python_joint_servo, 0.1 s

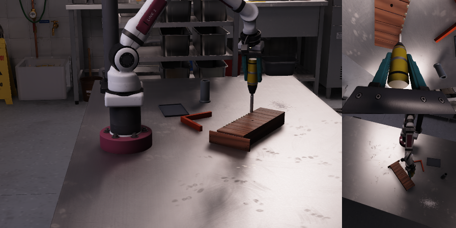R joints -15 30 93 2 54 -69, 448 168 174, 14 24 -96, -86 50 0, 37. Camera 49 -1636 621, 6 95 -30, 100 -6 -1
arm.servo_j([-0.259, 0.524, 1.622, 0.030, 0.940, -1.205])
arm.gripper.move(0.037)

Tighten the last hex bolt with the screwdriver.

arm.servo_j([-0.260, 0.528, 1.627, 0.034, 0.929, -1.203])
arm.gripper.move(0.027)
